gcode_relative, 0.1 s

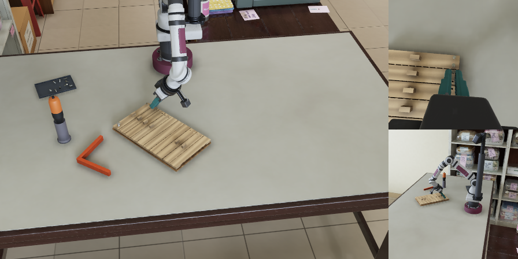R 316 -93 42, -41 -38 -83, -67 75 -2, 6. Camera 1654 -99 1130, -73 8 -67, 12 99 -1

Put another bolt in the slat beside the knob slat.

G91 G1 X0.4 Y0.4 Z-1.3 A-0.2 B-0.2 C0.1 S0.0
